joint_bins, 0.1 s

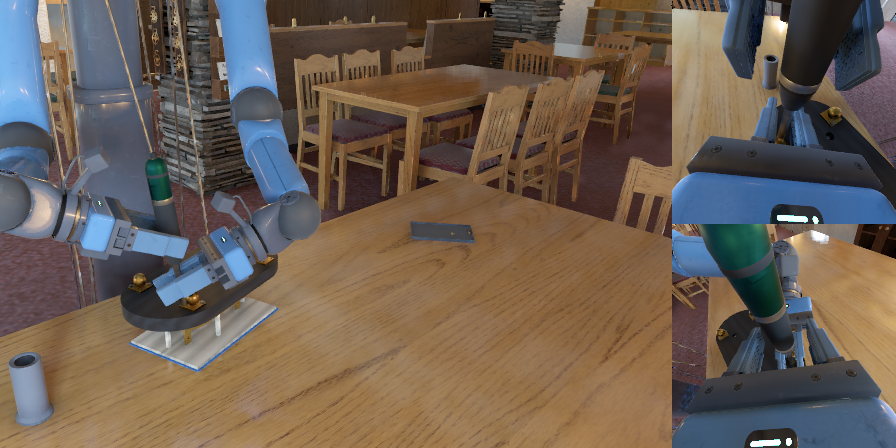R joints 15 11 90 69 -100 97, 518 -120 217, 13 91 -38, 99 -14 1, 60. L joints -17 26 54 67 -80 82, 515 -133 135, -18 -90 -40, -98 20 -2, 22. Torso joints 724. Base. Camera 1291 -403 573, -74 55 -38, 58 81 3

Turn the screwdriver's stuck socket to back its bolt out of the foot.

128 128 128 128 128 128 161 128 128 128 128 128 128 0 128 128 128 128
